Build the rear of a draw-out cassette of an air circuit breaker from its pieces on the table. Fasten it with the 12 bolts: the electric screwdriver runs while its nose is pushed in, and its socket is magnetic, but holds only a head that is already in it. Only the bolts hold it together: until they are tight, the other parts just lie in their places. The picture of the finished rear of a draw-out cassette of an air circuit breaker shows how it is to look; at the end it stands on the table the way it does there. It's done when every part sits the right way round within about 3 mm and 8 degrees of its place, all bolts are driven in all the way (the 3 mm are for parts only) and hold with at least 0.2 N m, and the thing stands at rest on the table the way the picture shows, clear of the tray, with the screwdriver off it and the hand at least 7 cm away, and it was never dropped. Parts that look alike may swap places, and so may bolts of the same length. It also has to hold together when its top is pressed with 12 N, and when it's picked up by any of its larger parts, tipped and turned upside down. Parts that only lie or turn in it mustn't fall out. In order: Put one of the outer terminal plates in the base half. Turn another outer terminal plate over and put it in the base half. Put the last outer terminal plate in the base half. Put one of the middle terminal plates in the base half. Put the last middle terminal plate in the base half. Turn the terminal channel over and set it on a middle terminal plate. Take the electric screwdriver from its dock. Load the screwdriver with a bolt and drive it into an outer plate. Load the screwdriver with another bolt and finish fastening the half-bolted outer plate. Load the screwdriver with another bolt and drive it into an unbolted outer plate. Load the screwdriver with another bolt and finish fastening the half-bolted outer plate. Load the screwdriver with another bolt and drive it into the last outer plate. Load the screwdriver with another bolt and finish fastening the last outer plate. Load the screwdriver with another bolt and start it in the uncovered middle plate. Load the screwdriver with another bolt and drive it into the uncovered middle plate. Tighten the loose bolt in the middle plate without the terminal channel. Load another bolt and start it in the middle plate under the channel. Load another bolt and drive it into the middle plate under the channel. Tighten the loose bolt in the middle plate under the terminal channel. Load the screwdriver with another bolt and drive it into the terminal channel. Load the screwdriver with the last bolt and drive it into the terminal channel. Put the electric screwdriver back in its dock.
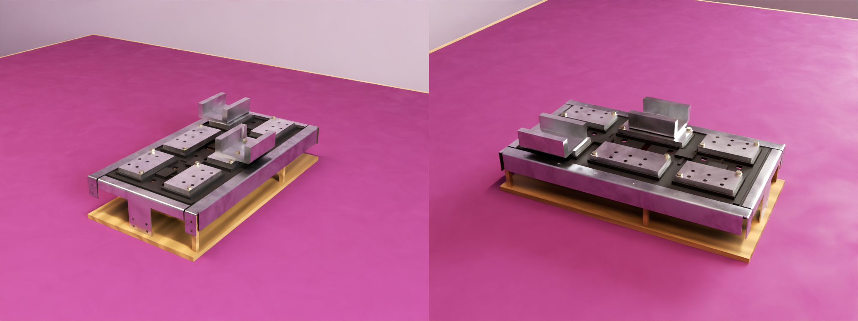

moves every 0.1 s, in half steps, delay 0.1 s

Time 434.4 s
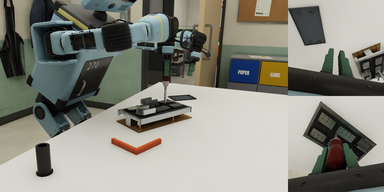C515 R526555545500600500493500400033e475511488 L566569624481596480501480402012e529529693

L478522516502532482500
L479522514504532482500
L480522516504532482500
L480522516504532482500
L482524515505532483500
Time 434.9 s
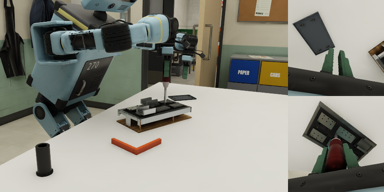C515 R526555545500600500493500400033e475511487 L560574628493599488468486406012e525530700

L481522513507534485500
L481522513509534484500
L481524513509532484500
L484524514509532484500
L484524514510534486500
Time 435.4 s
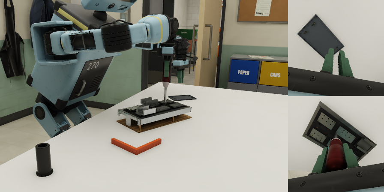C515 R526555545500600500493500400033e475511487 L555581632505600496440500420012e522531704

L483524512510534486500
L483526512510532488500
L484526510512532487500
L486528509514534486500
L488530508515532488500
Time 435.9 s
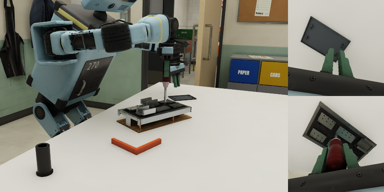C515 R526555545500600500493500400033e475511487 L551588635518598503419516444012e519532707

L492532507513528489500
L493536505512526492500
L497534503511520494500
L497528503507514495500
L499520503503508497500
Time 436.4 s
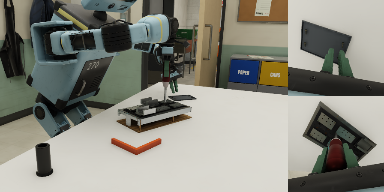C515 R526555545500600500493500400033e475511487 L549597636527596509410528467012e519536706

L498514501
L500508500
hold
hold
L500500500
hold
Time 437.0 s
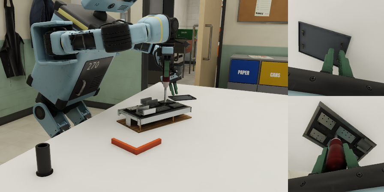C515 R526555545500600500493500400033e475511487 L549599636528596509410529469012e519537706

hold
hold
hold
hold
hold
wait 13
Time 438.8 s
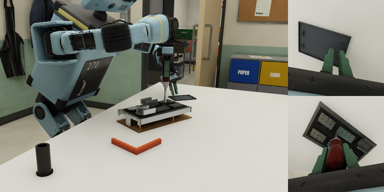C515 R526555545500600500493500400033e475511487 L549599636528596509410529469012e519537706

hold
hold
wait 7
L500502500
L499508498
L499512496
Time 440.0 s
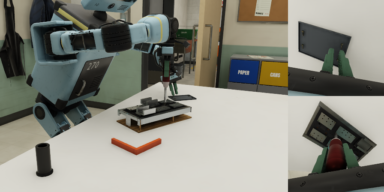C515 R526555545500600500493500400033e475511487 L549599636528596509410530469012e519537706

L501514496
L501512497
L499512498
L498510501
L498508501
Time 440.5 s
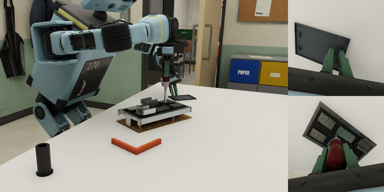C515 R526555545500600500493500400033e475511487 L549603635528596509410530469012e519538705

L500506500
L497504499
L496504499501500502500
L496504499499500504500
R500500500 L496506499496500512500
